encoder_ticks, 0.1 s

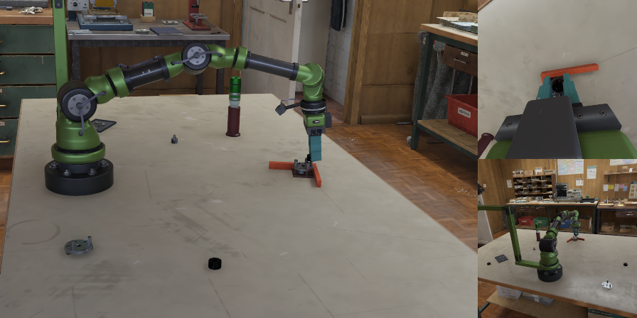R joints -5 66 -24 39 -2 84 -19, 627 -38 60, 12 -3 -99, -26 -96 0, 25. Camera -49 -1558 633, 27 90 -34, 96 -27 5
1992,2804,1771,2487,2024,3001,1830,25

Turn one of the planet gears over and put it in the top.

1990,2804,1773,2499,2028,2987,1834,0
